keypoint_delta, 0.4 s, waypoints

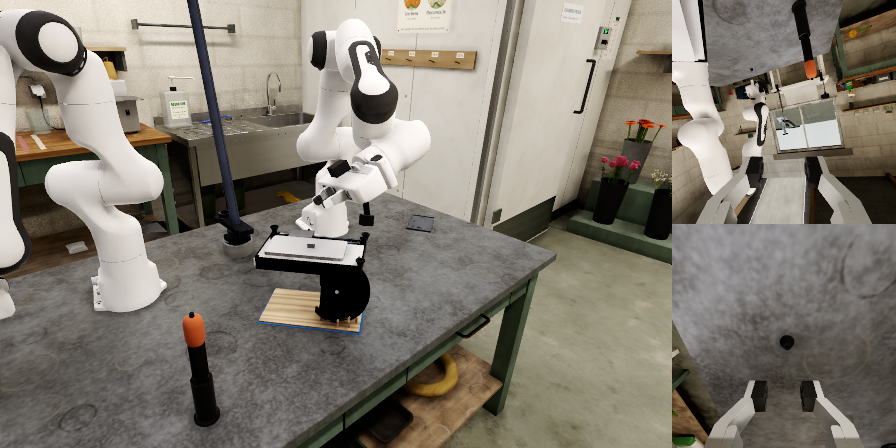R -742 556 629, 0 100 0, 76 0 65, 29. L -21 295 783, -79 41 -46, 41 -21 -89, 37. Camera 649, 1 41 91, 100 -2 0

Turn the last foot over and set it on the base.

R500500500500499500500500500 L500507488470465519485478521
